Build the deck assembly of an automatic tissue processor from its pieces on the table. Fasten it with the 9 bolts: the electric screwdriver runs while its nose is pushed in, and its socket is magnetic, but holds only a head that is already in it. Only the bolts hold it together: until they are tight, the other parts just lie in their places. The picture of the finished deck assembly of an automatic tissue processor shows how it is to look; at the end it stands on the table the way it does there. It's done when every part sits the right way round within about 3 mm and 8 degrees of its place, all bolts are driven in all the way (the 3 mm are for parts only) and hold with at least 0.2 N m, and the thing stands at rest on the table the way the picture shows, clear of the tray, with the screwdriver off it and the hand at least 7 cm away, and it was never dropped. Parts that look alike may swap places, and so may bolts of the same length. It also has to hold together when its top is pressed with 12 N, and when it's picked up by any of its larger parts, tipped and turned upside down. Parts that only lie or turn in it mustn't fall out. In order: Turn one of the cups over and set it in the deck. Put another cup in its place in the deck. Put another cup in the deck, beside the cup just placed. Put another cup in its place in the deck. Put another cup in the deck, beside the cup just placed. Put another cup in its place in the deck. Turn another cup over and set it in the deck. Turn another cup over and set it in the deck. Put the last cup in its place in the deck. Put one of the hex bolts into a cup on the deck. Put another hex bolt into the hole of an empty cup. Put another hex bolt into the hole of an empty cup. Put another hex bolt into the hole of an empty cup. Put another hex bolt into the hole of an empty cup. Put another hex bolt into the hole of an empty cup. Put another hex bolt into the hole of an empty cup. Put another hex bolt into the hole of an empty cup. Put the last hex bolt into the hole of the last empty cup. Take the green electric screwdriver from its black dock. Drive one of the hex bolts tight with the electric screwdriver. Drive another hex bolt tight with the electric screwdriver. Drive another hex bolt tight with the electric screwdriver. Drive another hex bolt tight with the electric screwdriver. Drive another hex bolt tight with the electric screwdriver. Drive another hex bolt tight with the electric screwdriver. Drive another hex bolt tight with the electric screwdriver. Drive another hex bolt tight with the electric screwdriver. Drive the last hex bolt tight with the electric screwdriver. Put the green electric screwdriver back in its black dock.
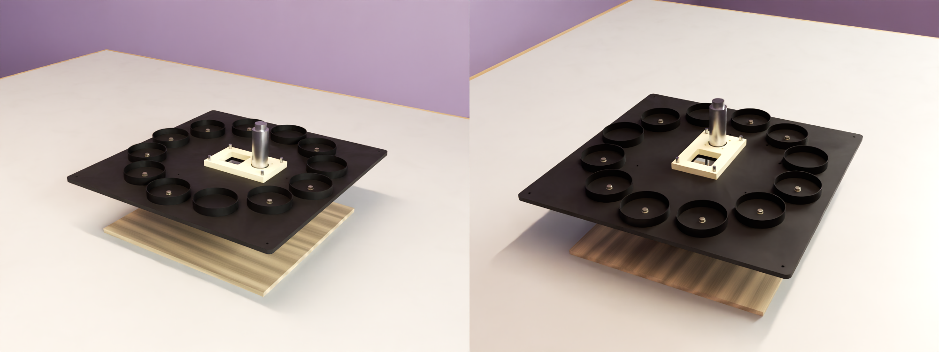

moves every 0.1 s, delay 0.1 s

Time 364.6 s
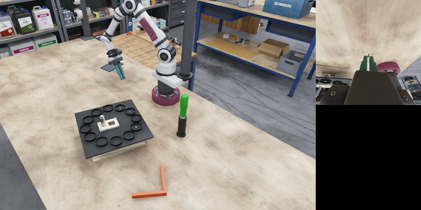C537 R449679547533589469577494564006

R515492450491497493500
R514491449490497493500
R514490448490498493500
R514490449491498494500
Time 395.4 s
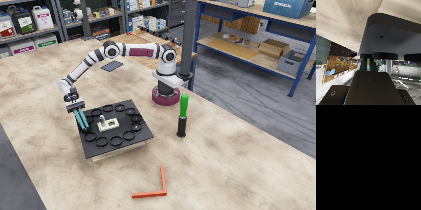C537 R420677437548547426583504556006

hold
R500501500500500500514
R500500500500500500506
hold
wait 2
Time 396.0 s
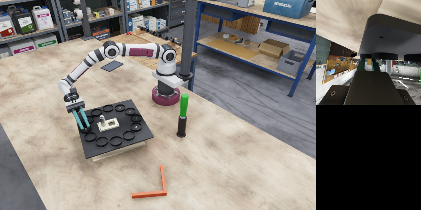C537 R420677437548547426583503556012

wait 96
R500499500
R500497500
R500493501
R500489504501500500508
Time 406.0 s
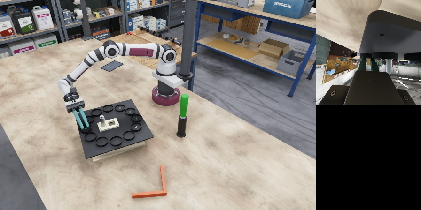C537 R420676437548547426583504556012

R500486515503501501500
R499485528506502502500
R498489541508502503500
R499495550510502504500
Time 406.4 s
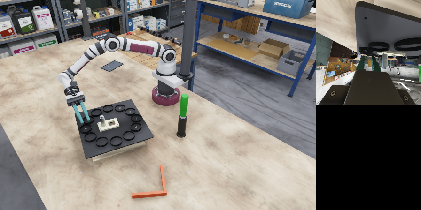C537 R420671444545551427584502554020

R500500555511502504500
R500502556511502504500
R500504556511501504500
R500507555511501503500
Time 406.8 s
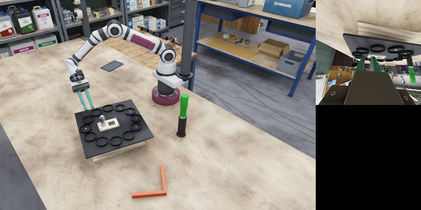C537 R419670466538564433587501550020

R499509555511502504500
R497509555511502504500
R497509556512502504500
R497509556512502504500
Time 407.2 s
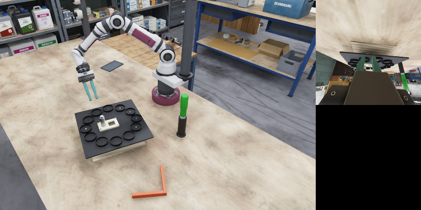C537 R418673490532575442588499547020

R497509556511502504500
R497509556511503504500
R498508556512503504500
R498508554512502504500
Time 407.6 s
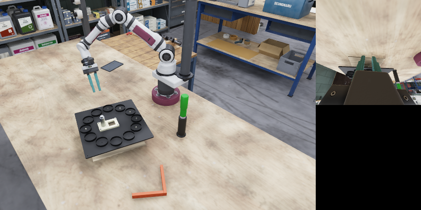C537 R417676514524585453591498542020

R498509554512502504500
R498509555512502504500
R498509554512503504500
R498509553511503504500
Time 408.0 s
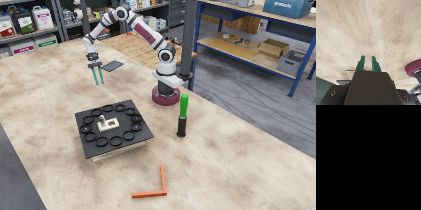C537 R416680537517592466592497538020

R498509554511503504500
R498508555512502505500
R499508556512502505500
R499508556512503504500
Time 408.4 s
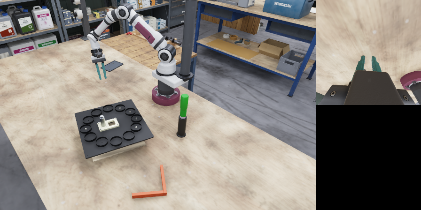C537 R415683560510597480594497534020

R499509556512503504500
R499508555512503504500
R499508555512503504500
R498508557512503505500
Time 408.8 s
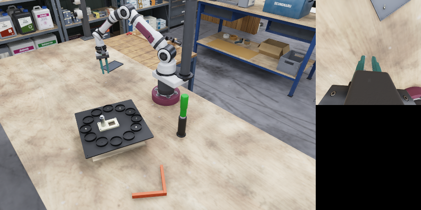C537 R415687584504600495596498529020

R497509556512503505500
R497509554511503504500
R497511545509502504500
R498512535508501503500
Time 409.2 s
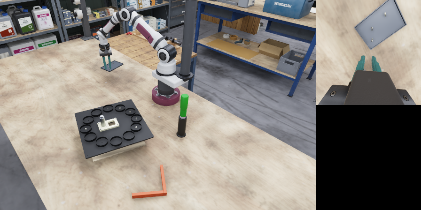C537 R414691607498599510597500524020

R499510521506501502500
R499507509
R500504503
hold
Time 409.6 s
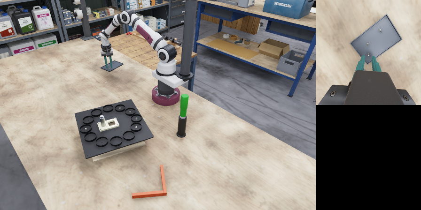C537 R413695617495598517597501523020

hold
hold
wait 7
R500501501500500500497
R499502501500501500500
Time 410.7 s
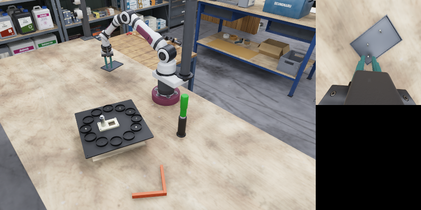C537 R413695617495598518597501523020

R499504501500502500500
R499505501501502500497
R500506502501502501500
R500506501500501501497
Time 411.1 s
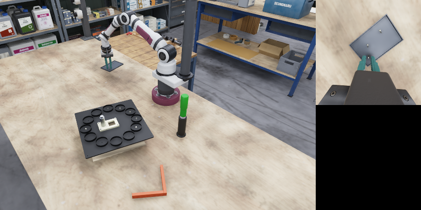C537 R413697618495598518598501520014

R500505500
R500503500
R500502500500500500497
hold
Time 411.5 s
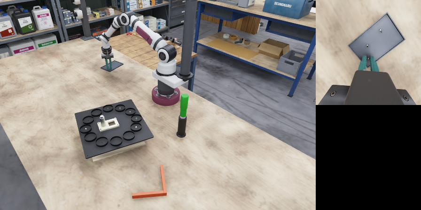C537 R413699618494598518598502520007

R500500500500500500497
hold
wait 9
R499500502
R499500504
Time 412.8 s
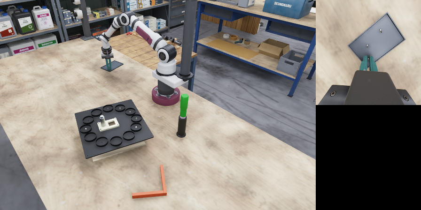C537 R413699618494598518598502520006

R499500505
R499500504
hold
R500500501500500500505
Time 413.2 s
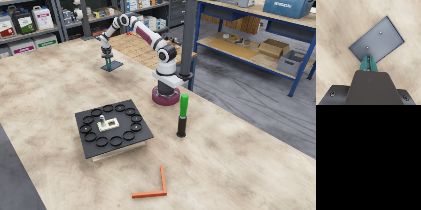C537 R412699620494598518598502520006

hold
hold
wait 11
R500499500500500500509
R500495499
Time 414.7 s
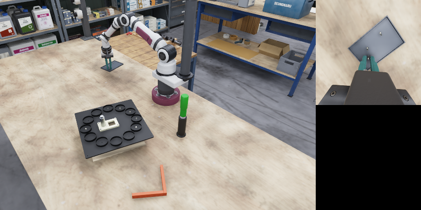C537 R412699620494598518598502520011

R501491498
R501491497
R500493496
R500496497
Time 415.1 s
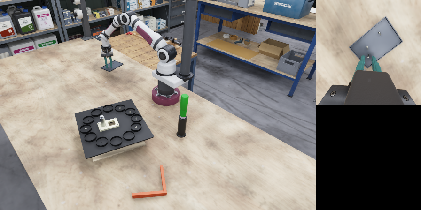C537 R413696619494598518598502520020

hold
hold
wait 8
R500500500500500500494
R500502500
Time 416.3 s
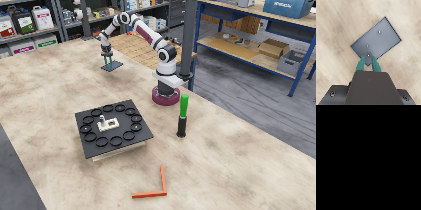C537 R413695618494598518598502520020

R500504500500501500495
R500506500
R500507500500500499500
R500506500
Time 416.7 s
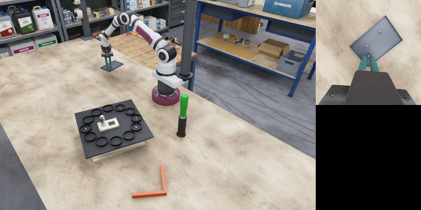C537 R413697618495598518598502519011

R500505500
R500504500
R500503500
hold
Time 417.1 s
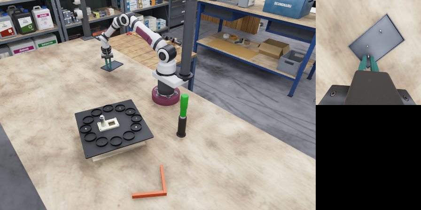C537 R413699618496598518598501519011

R500501500500500500497
hold
R500501500500500500497
R500501500500500500497
hold
